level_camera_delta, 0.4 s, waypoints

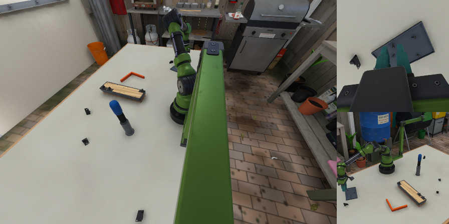R 125 474 935, 1 100 0, 52 0 -85, 18. Camera 540, 0 78 62, 100 0 0

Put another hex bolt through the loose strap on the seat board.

R501510505500493500500
